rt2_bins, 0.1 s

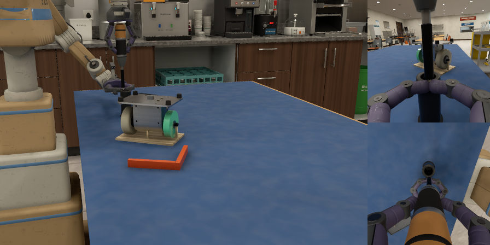R 348 -22 1002, 0 0 -100, -99 -15 0, 30, tips 0 -23 146, 0 23 146. L 350 -28 853, 17 -98 -1, -98 -17 0, 0, tips 0 8 129, 0 -5 130. Base. Camera 157 -1473 1139, 27 92 -27, 96 -28 0

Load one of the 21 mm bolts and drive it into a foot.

0 128 128 128 128 128 128 225 128 128 128 128 128 128 128 129 128 128 128 128 255 128 133 131 128 121 134 128 128 128
